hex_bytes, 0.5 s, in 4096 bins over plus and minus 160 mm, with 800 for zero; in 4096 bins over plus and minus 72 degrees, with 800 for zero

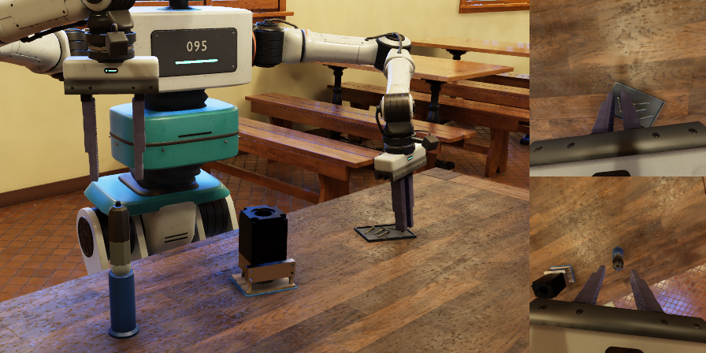R -213 287 976, 0 100 0, -99 0 -16, 52. L 315 523 1418, 13 99 1, -69 10 -72, 14. Base. Camera 1311, 1 29 96, 100 -2 0

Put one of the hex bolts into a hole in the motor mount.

8008008008008008009747F780285F800800800FF8800800800
